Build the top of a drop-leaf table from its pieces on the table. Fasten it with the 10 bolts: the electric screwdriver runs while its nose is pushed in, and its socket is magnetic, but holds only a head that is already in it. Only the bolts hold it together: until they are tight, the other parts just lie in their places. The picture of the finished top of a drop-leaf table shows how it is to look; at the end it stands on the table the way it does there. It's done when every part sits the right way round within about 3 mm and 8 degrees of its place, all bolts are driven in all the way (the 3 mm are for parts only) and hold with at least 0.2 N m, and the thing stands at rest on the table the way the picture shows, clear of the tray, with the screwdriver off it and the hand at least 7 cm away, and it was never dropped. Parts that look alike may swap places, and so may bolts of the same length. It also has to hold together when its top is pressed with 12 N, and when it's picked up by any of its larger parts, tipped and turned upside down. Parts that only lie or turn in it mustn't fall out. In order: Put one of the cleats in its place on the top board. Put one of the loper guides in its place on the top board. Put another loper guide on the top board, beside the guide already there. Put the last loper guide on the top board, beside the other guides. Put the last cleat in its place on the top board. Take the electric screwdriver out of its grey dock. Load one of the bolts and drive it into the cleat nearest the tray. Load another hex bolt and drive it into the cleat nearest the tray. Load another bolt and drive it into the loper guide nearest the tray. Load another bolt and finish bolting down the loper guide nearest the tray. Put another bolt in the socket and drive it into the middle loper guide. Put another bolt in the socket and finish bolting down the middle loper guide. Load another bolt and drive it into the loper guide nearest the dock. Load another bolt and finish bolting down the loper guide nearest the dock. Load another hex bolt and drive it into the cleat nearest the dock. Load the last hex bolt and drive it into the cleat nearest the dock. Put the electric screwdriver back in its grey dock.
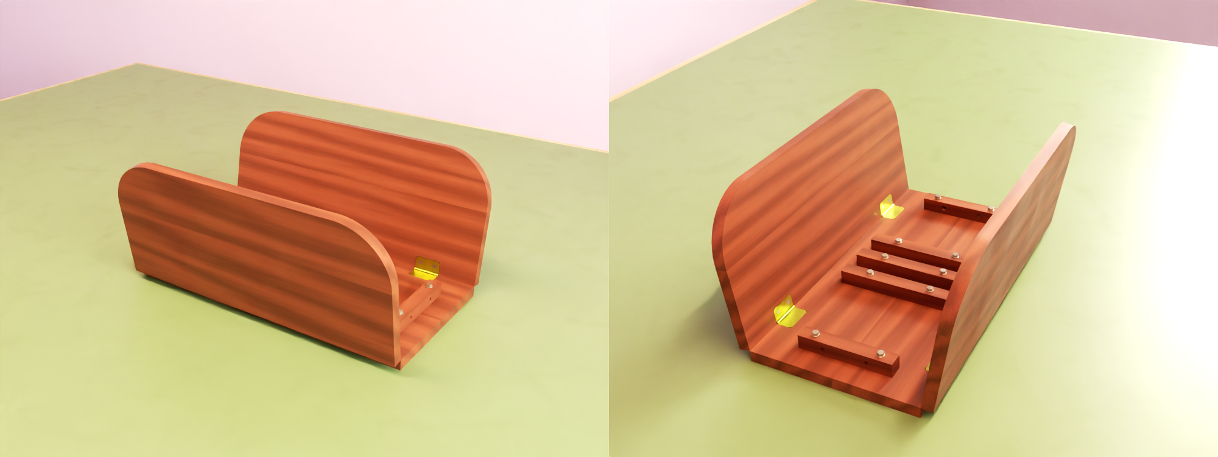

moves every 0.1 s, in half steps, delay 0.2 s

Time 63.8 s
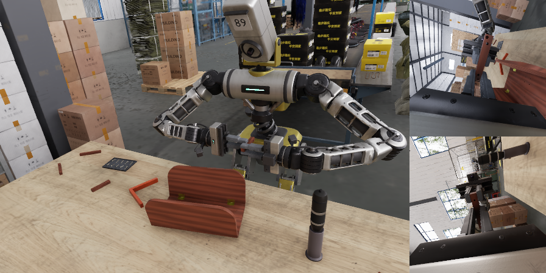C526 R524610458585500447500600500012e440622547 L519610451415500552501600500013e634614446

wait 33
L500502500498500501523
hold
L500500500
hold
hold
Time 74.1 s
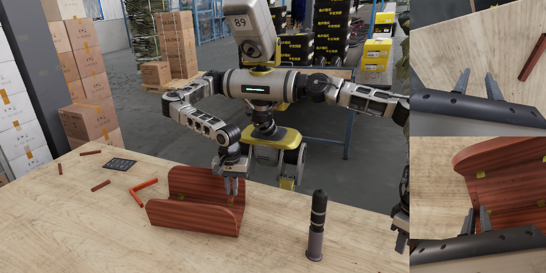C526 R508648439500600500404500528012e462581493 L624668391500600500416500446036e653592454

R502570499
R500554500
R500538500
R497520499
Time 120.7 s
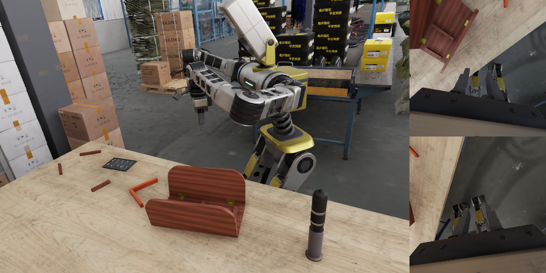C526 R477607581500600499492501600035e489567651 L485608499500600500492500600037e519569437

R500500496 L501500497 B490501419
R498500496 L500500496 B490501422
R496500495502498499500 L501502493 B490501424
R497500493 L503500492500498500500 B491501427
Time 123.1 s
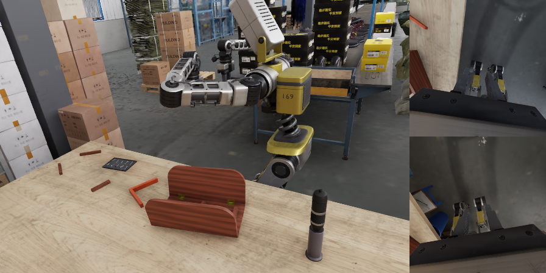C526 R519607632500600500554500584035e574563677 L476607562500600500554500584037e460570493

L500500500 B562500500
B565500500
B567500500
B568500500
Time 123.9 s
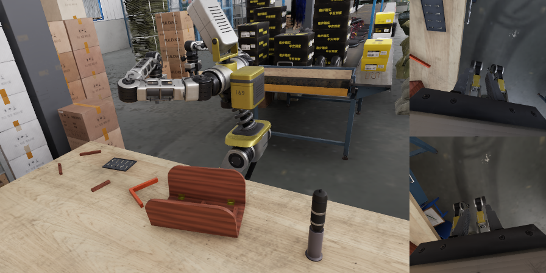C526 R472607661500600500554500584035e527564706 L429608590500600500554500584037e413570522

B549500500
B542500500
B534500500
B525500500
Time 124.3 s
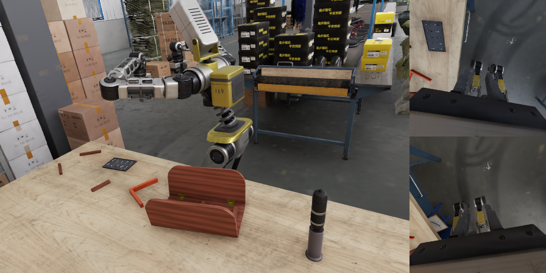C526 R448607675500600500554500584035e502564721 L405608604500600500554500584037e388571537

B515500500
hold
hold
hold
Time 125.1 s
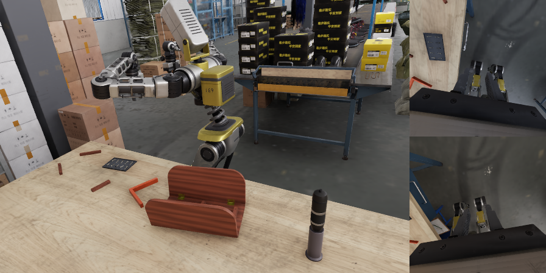C526 R441607680500600500554500584035e496564725 L398608609500600500554500584037e382570541

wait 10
B500500502
R497500497500498500500 L500500496 B501500507
R491500495 L500500489500496500500 B502500514
R485500491500496500500 L498500484500494500500 B504500521
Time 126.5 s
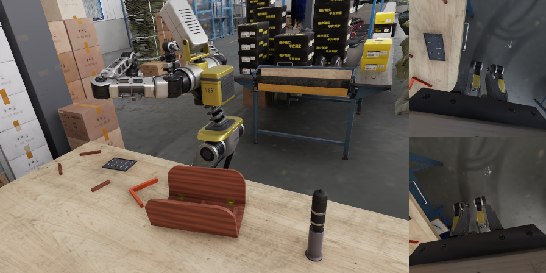C526 R440607680500600500554500584035e496564725 L398608609500600500554500584037e382570541

R484500487500494500500 L497500482500494500500 B505500528
R484500487500494500500 L499500481500494500500 B506500534
R485500489500494500500 L501500480500494500500 B506500540
R487500488500494500500 L501500480500496500500 B507501545
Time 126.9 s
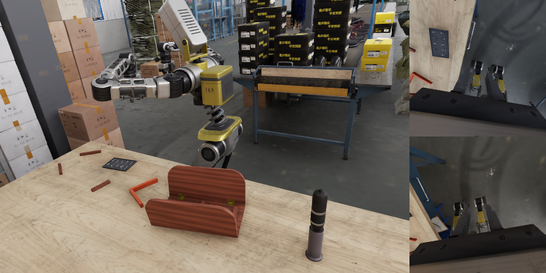C526 R432607675500600500546500589035e484563725 L396608601500600500545500589037e385571532

R488500487500494500500 L501500482500496500500 B509501551
R488500487500496500500 L501500482500494500500 B510500556
R489500489500496500500 L503500486500494500500 B510500561
R491500489500494500500 L506500487500496500500 B510501566
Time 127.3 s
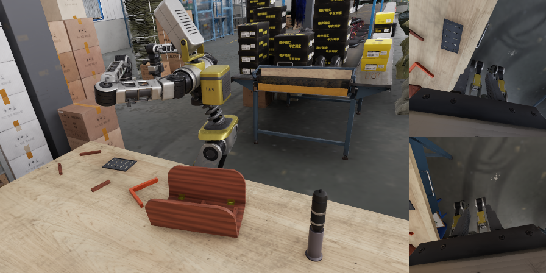C526 R417607665500600500529500596035e460563721 L395608585500600500529500596037e395571515

R492500486 L505500485500496500500 B511501570
R493500488500496500500 L503500486500496500500 B512501573
R494500491 L504500490500496500500 B513501576
R497500493501496502500 L505500491 B513501579
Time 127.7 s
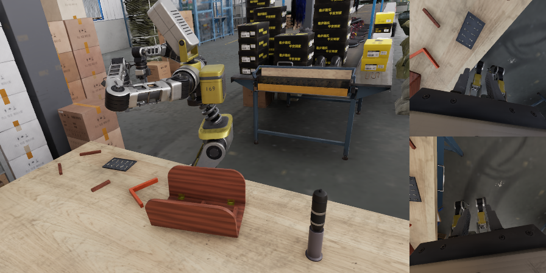C526 R399607647500600500506500600035e430563712 L397608565500600500506500600037e412572497

R497500493 L505500491499498498500 B513501581
R499500492500498500500 B513501582
L503500497500498500500 B514501583
R498500496 B514501583
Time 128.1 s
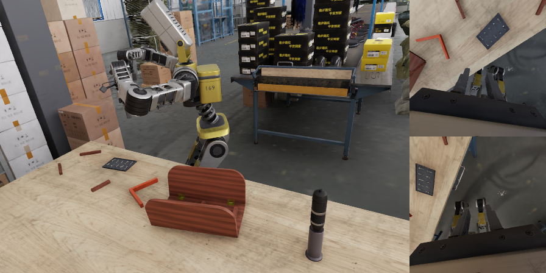C526 R385607624500600500479500598035e398562694 L404608543500600500479500598037e436572481

L502500499 B514501583
B513501583
B513501582
R501500502 B513501579
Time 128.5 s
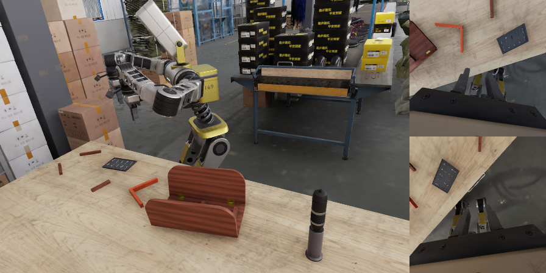C526 R377607597500600500455500589035e372562668 L416608525500600500455500589037e463572473

R500500504 L496500502 B513501577
R499500507 L493500503500502500500 B513501575
R499500507500502500500 L493500503 B512500571
R497500508500504500500 L493500503500502500500 B511500567
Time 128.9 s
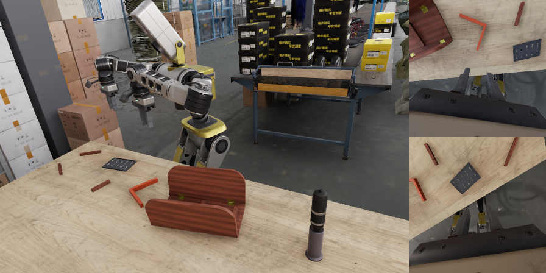C526 R376607572500600500434500575035e353562640 L431608511500600500434500575037e489572472

R496500510500504500500 L491500504500504500500 B510501563
R497500510500504500500 L490500502500504500500 B509501559
R497500510 L489500500500504500500 B509500554
R493500514500504500500 L486500503500504500500 B508500548
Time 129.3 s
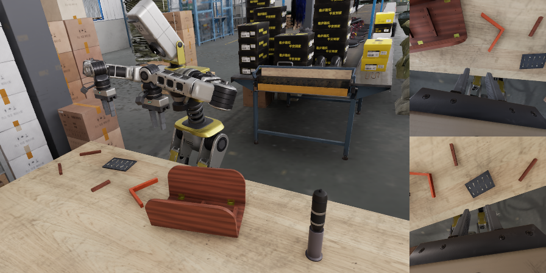C526 R378607552500600500421500562035e343563614 L445608502500600500421500562037e509572476

R489500515500506500500 L484500504500504500500 B507500542
R493500514 L486500502500506500500 B506500537
R493498514500504500500 L483500500500506500500 B505500531
R491500515500506500500 L483500500500504500500 B504501524
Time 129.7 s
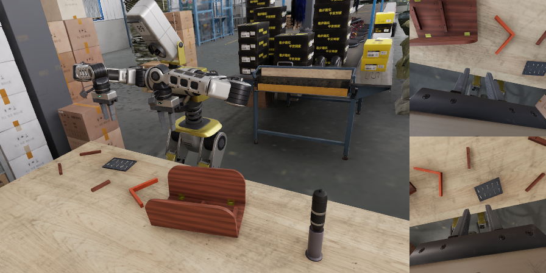C526 R383607538500600500414500551035e338563593 L455608498500600500414500551037e523572481

R489500515498506501500 L481500501500506500500 B503500517
R489500515498506501500 L481500501500506500500 B502500511
R487500516500506500500 L479500502500506500500
R489500515502506499500e496496521 L481500501500506500500
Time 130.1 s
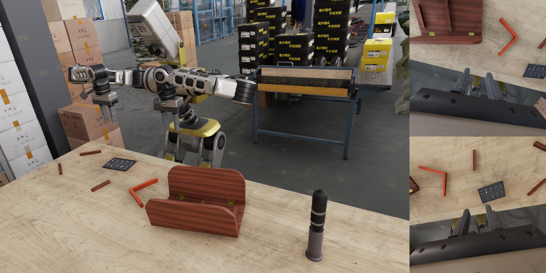C526 R384607535500600500413500549035e336564588 L457608496500600500413500549037e525571482

R492500512500504500500 L486500502
R495500509 L492498501500502500500
R497498503500502500500 L496500500
hold
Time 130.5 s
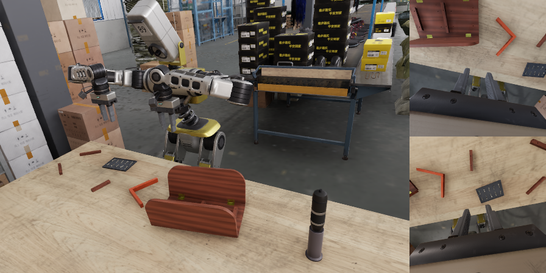C526 R382607537500600500414500552035e335564592 L453608496500600500414500552037e522571482

hold
hold
hold
hold
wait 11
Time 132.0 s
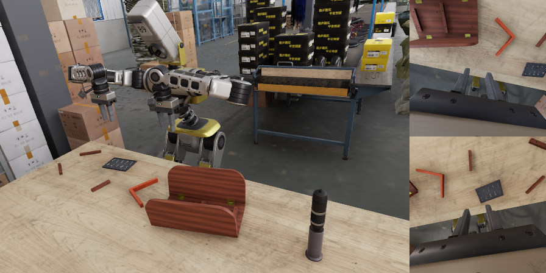C526 R381607538500600500415500552035e335564592 L453608496500600500415500552037e521571481

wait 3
R489510505500504500500
R473524509500510500500
R453540512500516500500
R440554518500522500500
R433560521500524500500
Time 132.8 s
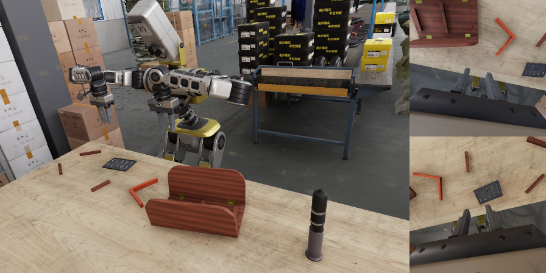C526 R377611539500600500418500557035e334565595 L453608496500600500415500552037e521571481

R431562521500524500500
R431562521500524500500
R431562521500526500500
R430560520501526502500
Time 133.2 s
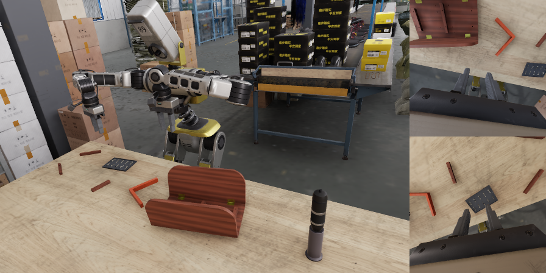C526 R362624543500600500429500571035e332573607 L453608496500600500415500552037e521571481

R430560520501524502500
R430560520500524500500
R430562520500526500500
R432562519498526501500
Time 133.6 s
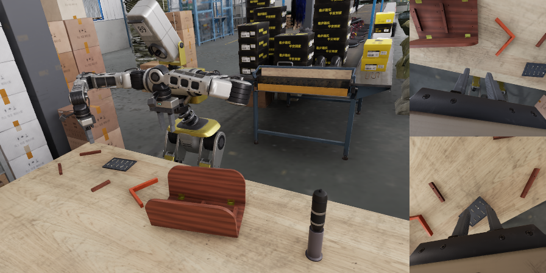C526 R347638547500600500444500583035e332579617 L453608496500600500415500552037e521571481

R433560521498524501500e504506520
R431560521500524500500
R428560520501524502500
R428562520501524502500
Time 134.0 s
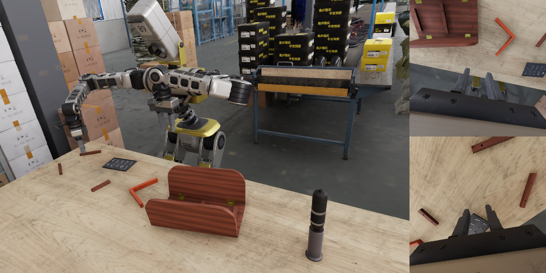C526 R332651552501600500461500592035e332582622 L453608496500600500415500552037e521571481

R431558521498524501500
R443550519498522501500
R458536513500516500500
R476522505501508502500
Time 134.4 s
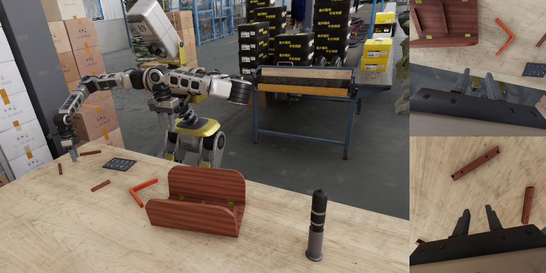C526 R316664557500600500478500598035e333585623 L453608496500600500415500552037e521571481

R490508502
hold
hold
hold
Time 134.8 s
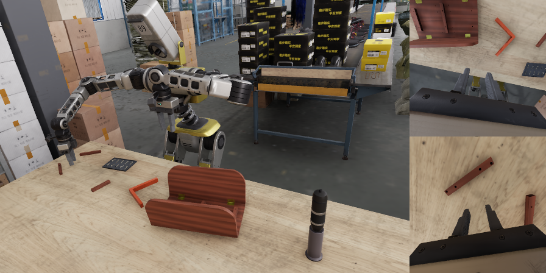C526 R312668558500600500484500599035e332586621 L453608496500600500415500552037e521571481

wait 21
R501500502
R504498516
R509498537
R512498558499502498500
R516496571
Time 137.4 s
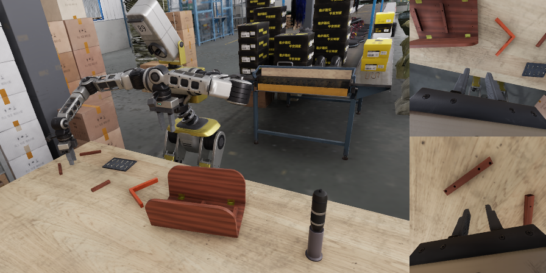C526 R312668559499600500484500599035e333586623 L453608496500600500415500552037e521571481

R516496576500500500500
R516496578
R516498578e532494569
R516498576
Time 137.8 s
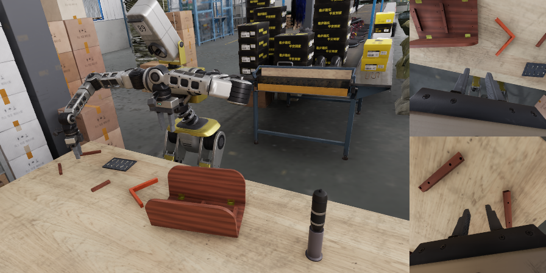C526 R315667574500600500484500599035e337583637 L453608496500600500415500552037e521571481

R512510556
R506524532
R503534514
R500532504
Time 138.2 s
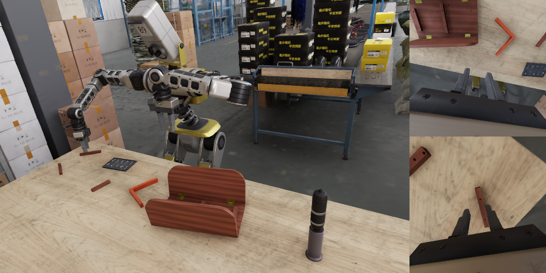C526 R319668589500600500484500599035e343582649 L453608496500600500415500552037e521572481

R500520500
R500508500
hold
hold
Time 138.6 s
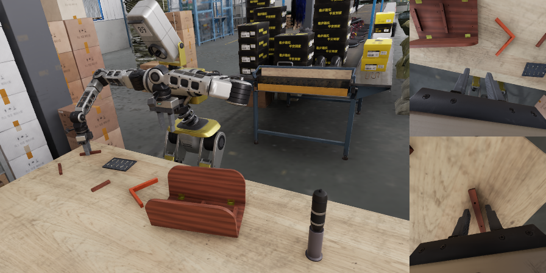C526 R319674591500600500484500599035e343582648 L453608496500600500415500552037e521572481

R500500500500498500465
hold
R500500500500500500500
hold
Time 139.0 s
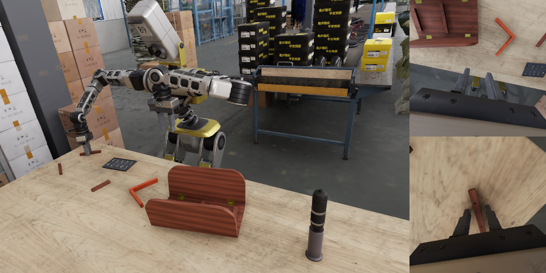C526 R319674591500600500484500599018e343582648 L453608496500600500415500552037e521572481

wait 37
R500494500
R500474500
R505452496
R521440483e512500519
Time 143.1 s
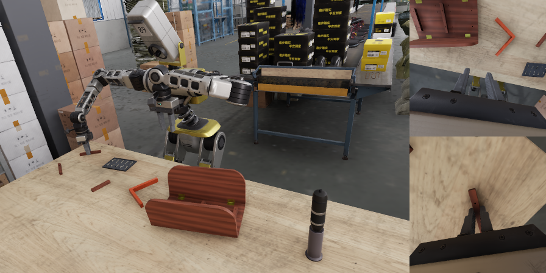C526 R319674591500600500484500599012e343582648 L453608496500600500415500552037e521572481

R537436468
R549438456
R559442448
R563446447
